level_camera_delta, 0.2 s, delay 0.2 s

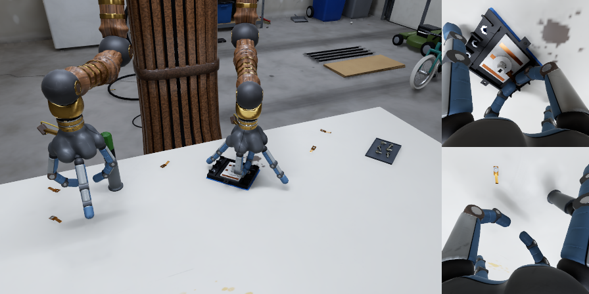R -361 615 739, 0 100 0, 93 0 36, 33, tips 0 -27 163, 145 0 158, 0 26 163, -143 0 160. L 88 721 930, 0 100 0, 41 0 91, 7, tips 0 14 162, 132 0 169, 0 -13 161, -137 0 166. Base. Camera 745, 0 56 83, 100 -1 0

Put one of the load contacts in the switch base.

R500500500500500500501t500500500i500500500m500500500r496500496 L500508500500500500497t500499499i506500495m500502499r499500499 B500500500
